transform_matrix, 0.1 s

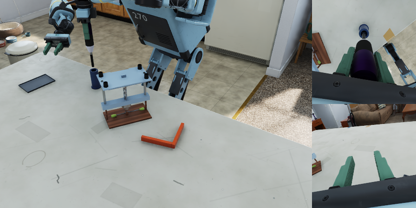R 556 -197 177, 81 57 -16, 58 -82 0, 40. L 448 -41 269, 1 -2 -100, -76 -65 0, 37. Base. Camera 1160 980 762, -61 -54 -58, -66 75 -1
right matrix: 0.128 0.576 0.807 0.556 0.087 -0.817 0.569 -0.197 0.988 -0.002 -0.155 0.177; gripper: 0.040
left matrix: 0.655 -0.756 0.010 0.448 -0.756 -0.655 -0.019 -0.041 0.021 0.005 -1.000 0.269; gripper: 0.037
base: 0.000 0.000 0.000

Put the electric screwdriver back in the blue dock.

left matrix: 0.654 -0.756 0.009 0.448 -0.756 -0.654 -0.020 -0.041 0.021 0.006 -1.000 0.250; gripper: 0.001
